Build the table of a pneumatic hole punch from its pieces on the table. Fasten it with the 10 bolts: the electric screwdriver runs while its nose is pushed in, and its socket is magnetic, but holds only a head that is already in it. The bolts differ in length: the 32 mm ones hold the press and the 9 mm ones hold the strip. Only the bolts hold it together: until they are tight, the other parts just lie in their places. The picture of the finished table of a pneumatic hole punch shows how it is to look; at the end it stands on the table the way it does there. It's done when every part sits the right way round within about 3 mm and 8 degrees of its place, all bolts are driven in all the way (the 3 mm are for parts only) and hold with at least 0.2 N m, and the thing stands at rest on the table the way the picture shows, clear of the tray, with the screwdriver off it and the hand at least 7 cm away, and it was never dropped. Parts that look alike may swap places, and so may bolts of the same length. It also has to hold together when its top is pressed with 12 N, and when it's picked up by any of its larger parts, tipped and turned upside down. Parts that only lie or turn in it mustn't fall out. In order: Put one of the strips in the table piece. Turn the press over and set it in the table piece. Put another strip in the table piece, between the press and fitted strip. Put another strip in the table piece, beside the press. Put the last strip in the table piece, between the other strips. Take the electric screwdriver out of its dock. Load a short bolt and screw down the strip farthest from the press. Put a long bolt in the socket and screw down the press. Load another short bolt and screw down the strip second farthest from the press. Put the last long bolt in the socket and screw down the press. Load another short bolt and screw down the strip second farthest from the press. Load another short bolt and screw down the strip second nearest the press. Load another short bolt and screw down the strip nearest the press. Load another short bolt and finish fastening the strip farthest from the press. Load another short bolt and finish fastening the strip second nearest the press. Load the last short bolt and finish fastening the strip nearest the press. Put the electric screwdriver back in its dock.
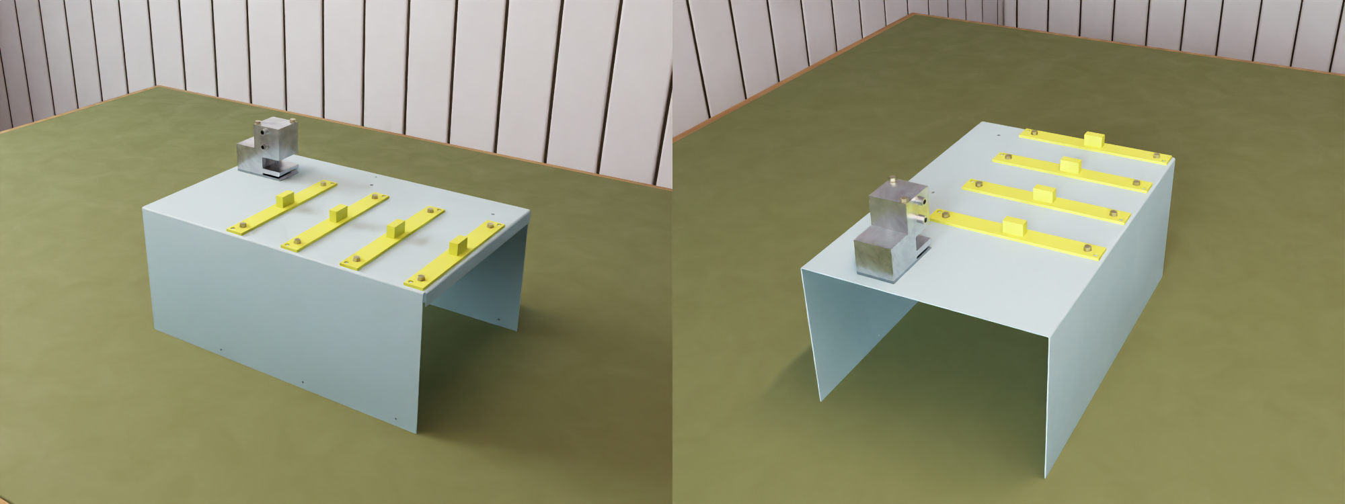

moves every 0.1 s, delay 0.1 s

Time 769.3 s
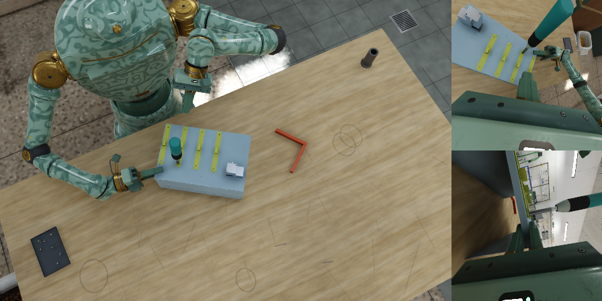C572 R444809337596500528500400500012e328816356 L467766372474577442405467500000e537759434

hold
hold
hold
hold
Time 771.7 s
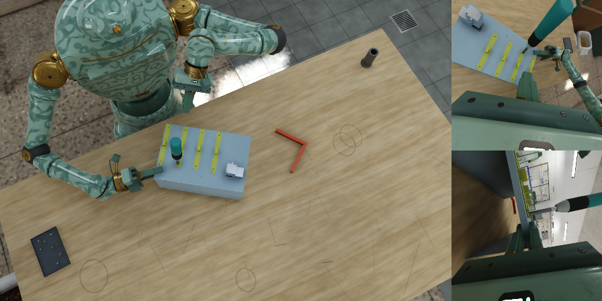C572 R444809337596500528500400500012e328816356 L467766372474577442405467500000e537759434

hold
hold
hold
hold
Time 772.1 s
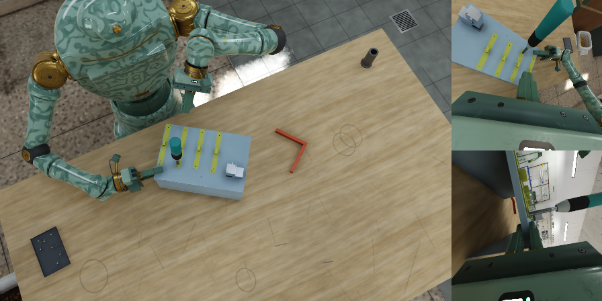C572 R444809337596500528500400501012e328816356 L467766372474577442405467500000e537759434

hold
hold
hold
hold
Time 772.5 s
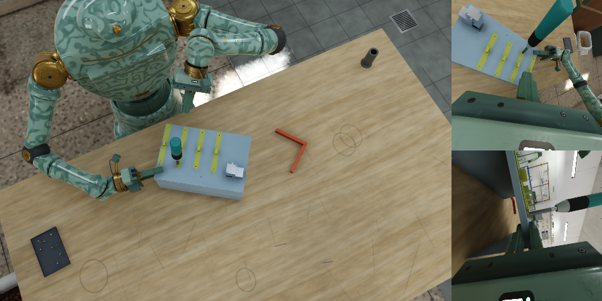C572 R444809337596500528500400500012e328816356 L467766372474577442405467500000e537759434

hold
hold
hold
hold
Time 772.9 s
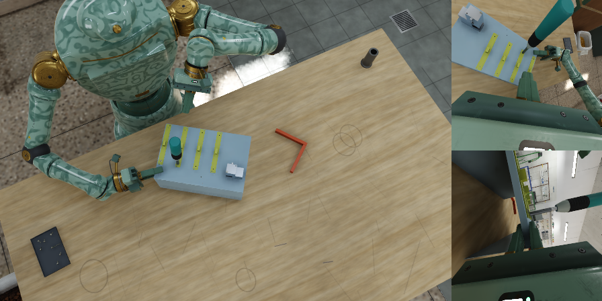C572 R444809337596500529500400500012e328816356 L467766372474577442405467500000e537759434

hold
hold
hold
hold
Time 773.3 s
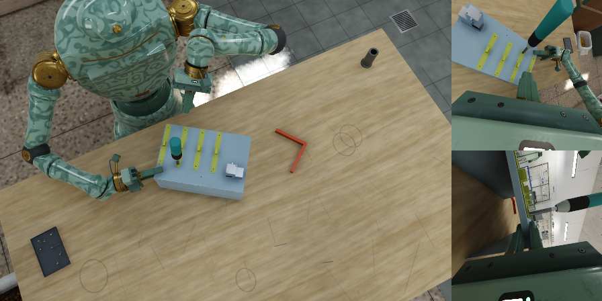C572 R444809337596500528500400500012e328816356 L467766372474577442405467500000e537759434

hold
hold
hold
hold
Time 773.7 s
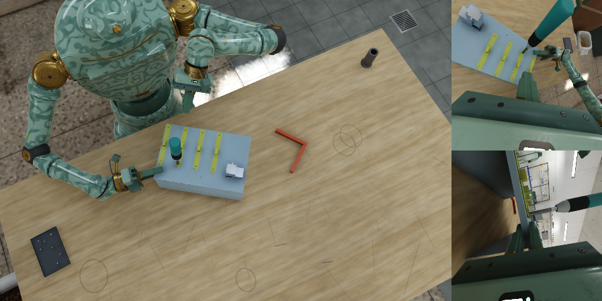C572 R444809337596500528500400500012e328816356 L467766372474577442405467500000e537759434

hold
hold
hold
hold
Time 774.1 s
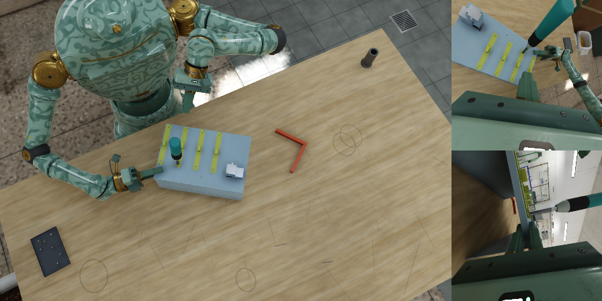C572 R444809337596500528500400500012e328816356 L467766372474577442405467500000e537759434

hold
hold
hold
hold
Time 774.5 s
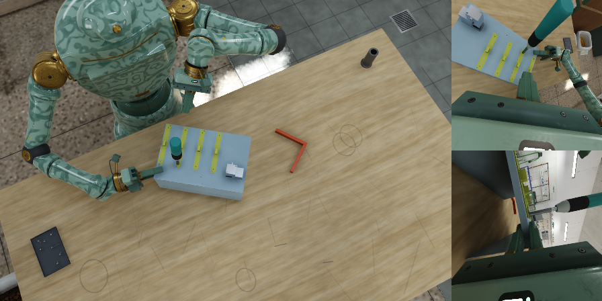C572 R444809337596500528500400500012e328816356 L467766372474577442405467500000e537759434

hold
hold
hold
hold
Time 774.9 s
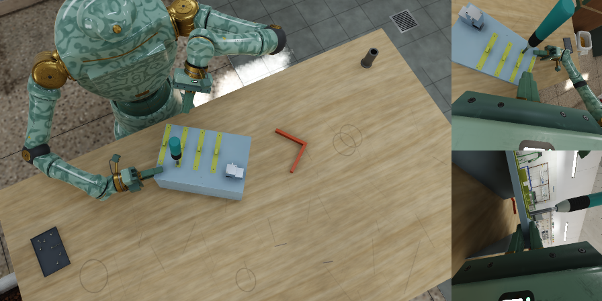C572 R444809337596500528500400500012e328816356 L467766372474577442405467500000e537759434

hold
hold
hold
hold
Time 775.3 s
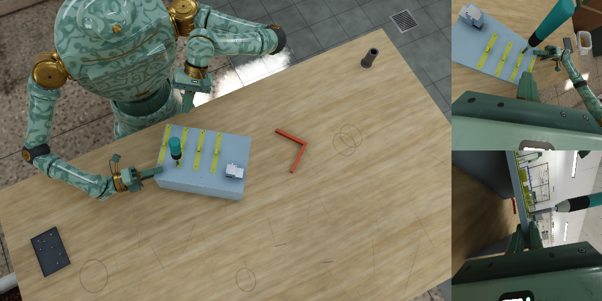C572 R444809337596500528500400500012e328816356 L467766372474577442405467500000e537759434

hold
hold
hold
hold
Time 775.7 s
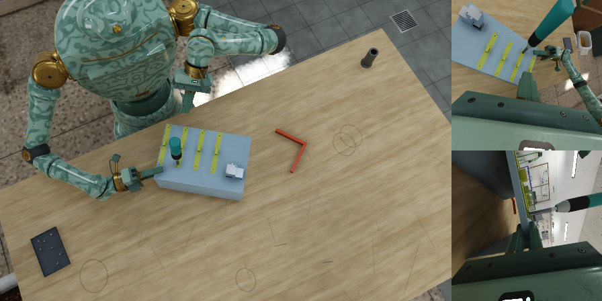C572 R444809337596500528500400500012e328816356 L467766372474577442405467500000e537759434

hold
hold
hold
hold
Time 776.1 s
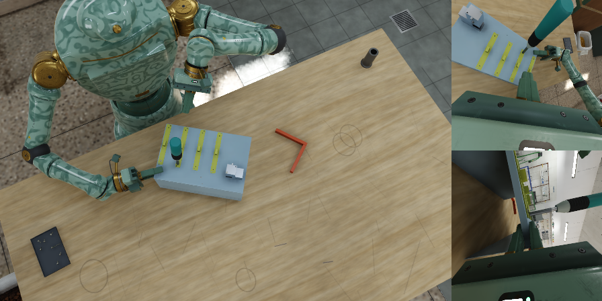C572 R444809337596500529500400500012e328816356 L467766372474577442405467500000e537759434

hold
hold
hold
hold
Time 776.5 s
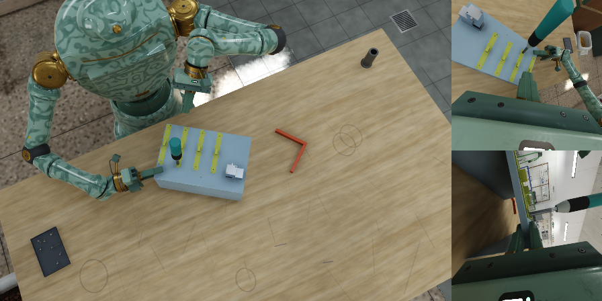C572 R444809337596500528500400500012e328816356 L467766372474577442405467500000e537759434

hold
hold
hold
hold
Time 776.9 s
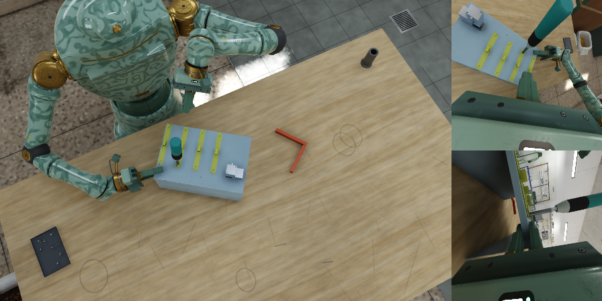C572 R444809337596500529500400500012e328816356 L467766372474577442405467500000e537759434

hold
hold
hold
R501501501 L499499498498500499500
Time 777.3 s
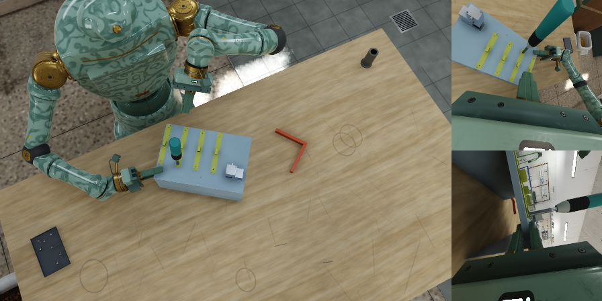C572 R444809337596500528500400500012e328816356 L467766372474577442405467500000e537759434

R501502501 L499497494495500499500
L498495488490501498500
L496492483486501496533
L495490478483501495500
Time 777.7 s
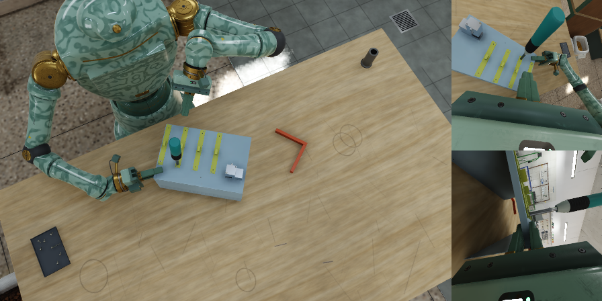C572 R444809337596500529500400500012e328817356 L466764367476570432404471505000e536762431

L495488475481501494540
L495487474480500493536
L494487475480499493500
L495489479482499494500e491520484
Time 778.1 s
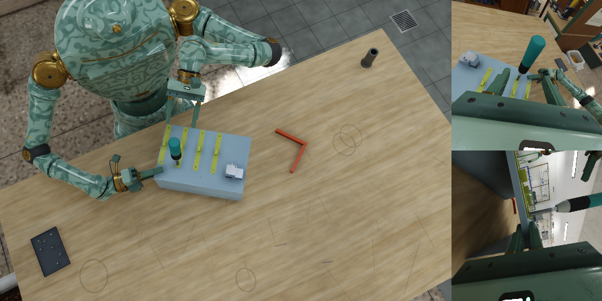C572 R444809337596500529500400500012e328816356 L463759357481553417402482511066e533766426

L498491483485500495500
L499494488489500496500
L499496493493499498500
hold
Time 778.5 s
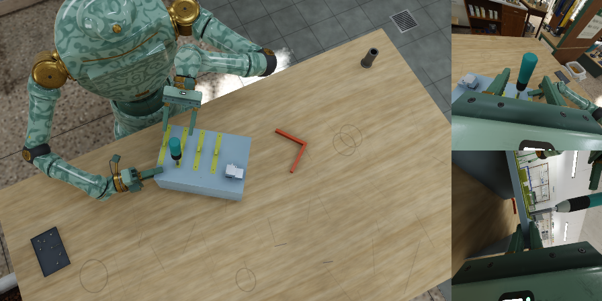C572 R444809337596500529500400500012e328816356 L462756350484537409401491513066e530773421

hold
hold
hold
hold
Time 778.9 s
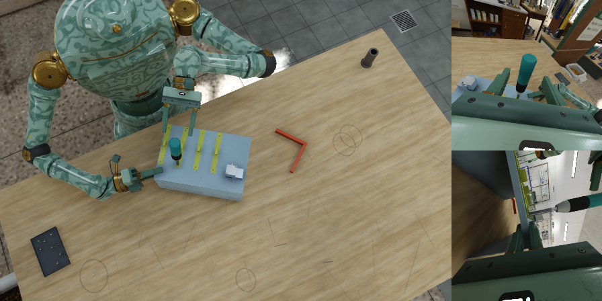C572 R444809337596500528500400500012e328816356 L462756350485536408401491513066e530774420

hold
hold
hold
hold
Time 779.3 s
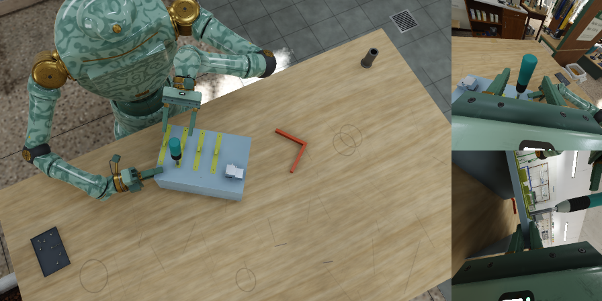C572 R444809337596500528500400500012e328816356 L462756350485536408401491513066e530774420

hold
hold
hold
hold
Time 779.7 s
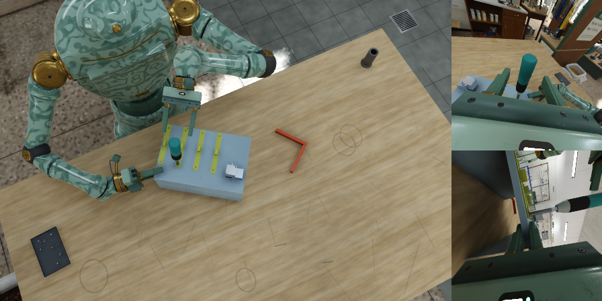C572 R444809337596500528500400500012e328816356 L462756350485536408401491513066e530774420

hold
hold
hold
hold
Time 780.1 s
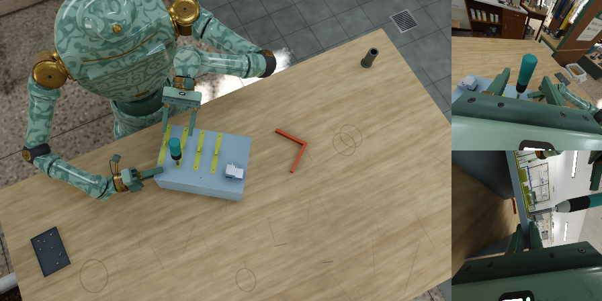C572 R444809337596500528500400500012e328816356 L462756350485536408401491513066e530774420

hold
hold
L500499500
L499500497
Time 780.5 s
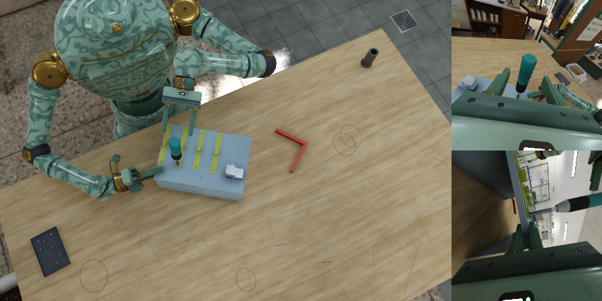C572 R444809337596500528500400500012e328816356 L462756350485536408401491513066e530774420

L498501494500500499503
L498504490
L499505486500500500493
L499506481501500500500
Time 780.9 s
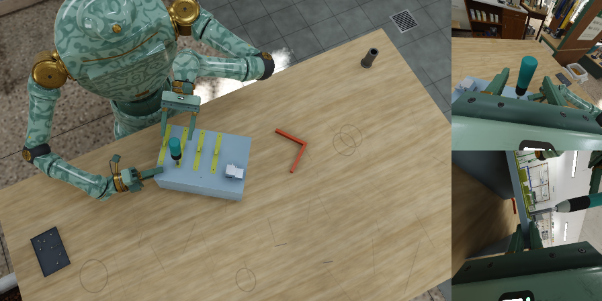C572 R444809337596500528500400500012e328816356 L462757346485536408401492513069e528774418

L498507479
L496508479
L495507481500500500495
L496507485
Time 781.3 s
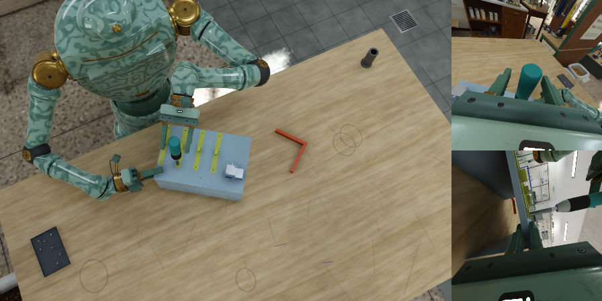C572 R444809337596500528500400500012e328816356 L460760337485538409401492513057e525778414

L497506488500500500497
L499504490
L500503490
L499503492
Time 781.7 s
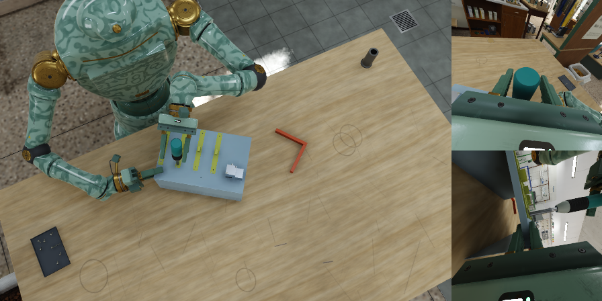C572 R444809337596500528500400500012e328816356 L459763330485538409401492513054e521781411

L498502494
L498501496
L499501497500500500503
hold
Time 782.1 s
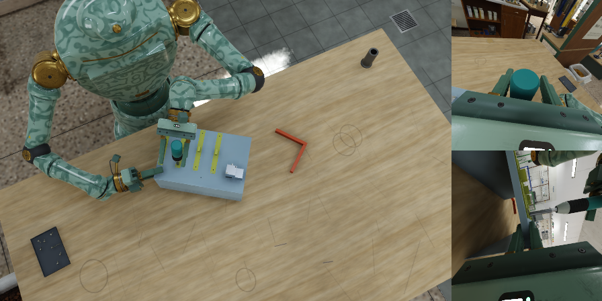C572 R444809337596500528500400500012e328816356 L458764328485538409401492513054e520781410

L500499501500500500496
hold
L501499501
hold
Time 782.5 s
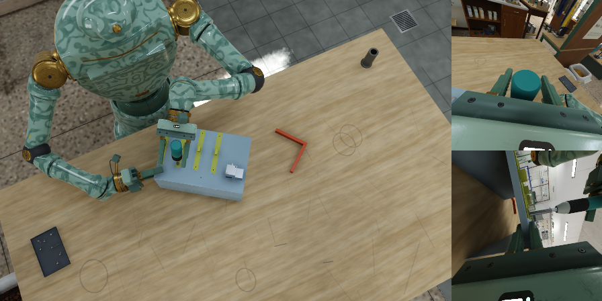C572 R444809337596500528500400500012e328816356 L458764328485538409401492513057e520781409

L500500501500500500504
hold
hold
hold
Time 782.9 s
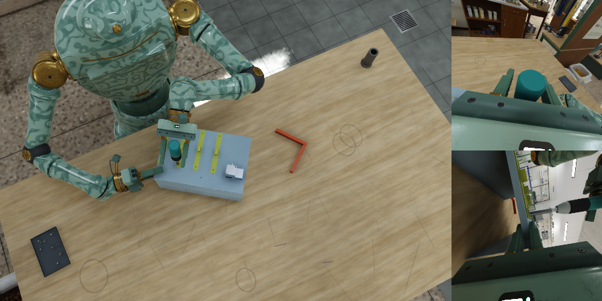C572 R444809337596500528500400500012e328816356 L458764328485538409401492513051e520781409

hold
hold
hold
hold
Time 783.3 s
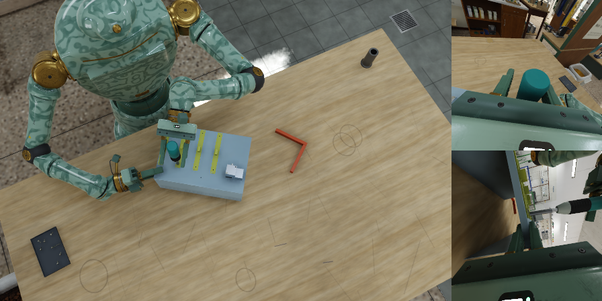C572 R444809337596500528500400500012e328816356 L458764328485538409401492513051e520781409

hold
L500499501500500500488
hold
hold
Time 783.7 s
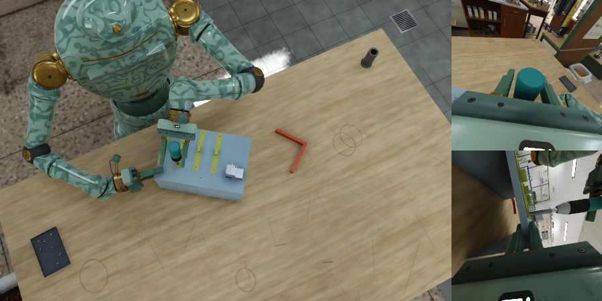C572 R444809337596500528500400500012e328816356 L458764328485538409401492513039e520781409

hold
L500499501499500500460
hold
hold
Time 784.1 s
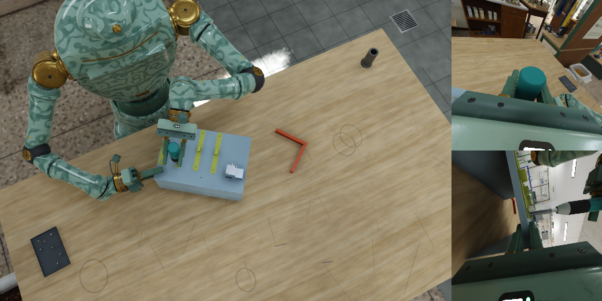C572 R444809337596500528500400500012e328816356 L458764328485538409401493513034e520781409

hold
hold
hold
hold
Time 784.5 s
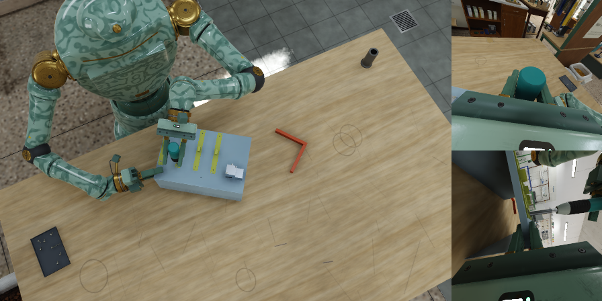C572 R444809337596500528500400500012e328816356 L458764328485539409401493513034e520781409

hold
hold
hold
hold
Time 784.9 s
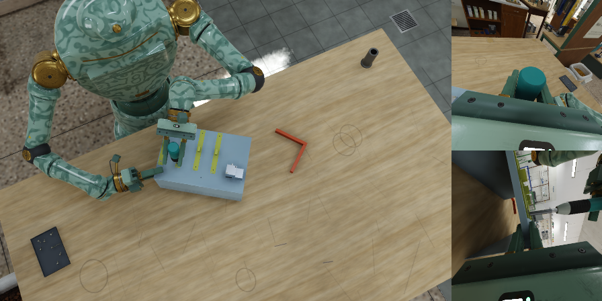C572 R444809337596500528500400500012e328816356 L458764328485539409401493513033e520781409

hold
hold
hold
L500499500
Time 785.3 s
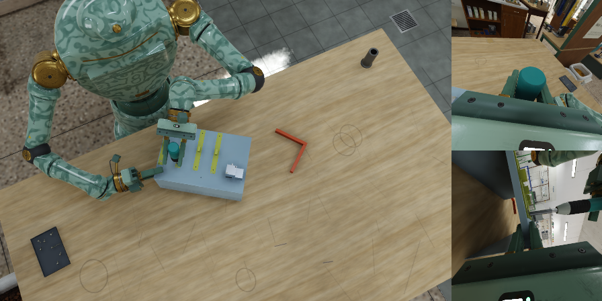C572 R444809337596500528500400500012e328816356 L458764328485538409401493513034e520781409

hold
hold
hold
hold
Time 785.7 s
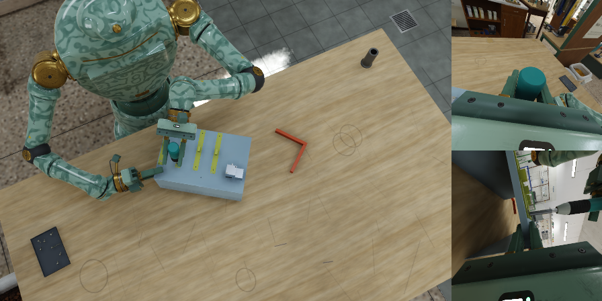C572 R444809337596500528500400500012e328816356 L458764328485539409401493513034e520781409

hold
hold
L500500500
hold
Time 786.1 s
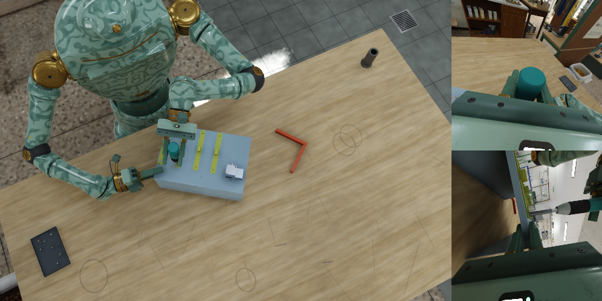C572 R444809337596500528500400500012e328816356 L458764328485538409401493513034e520781409

hold
hold
L500499500
hold
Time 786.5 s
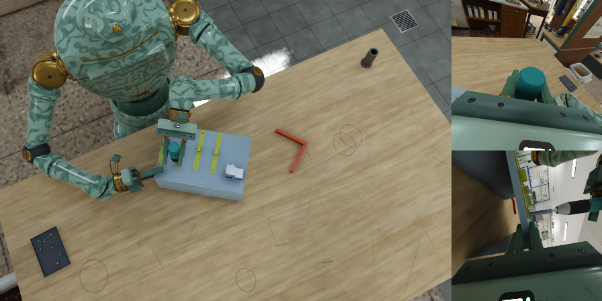C572 R444809337596500528500400500012e328816356 L458764328485539409401493513034e520781409

hold
hold
hold
hold
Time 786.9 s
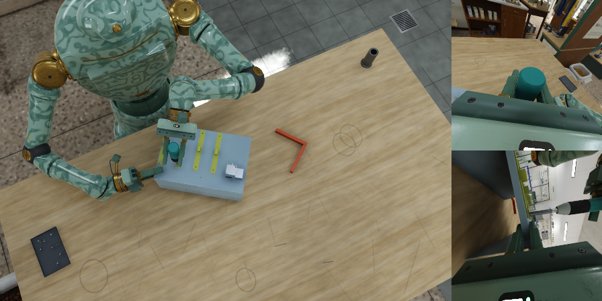C572 R444809337596500528500400500012e328816356 L458764328485538409401493513034e520781409

hold
hold
hold
hold
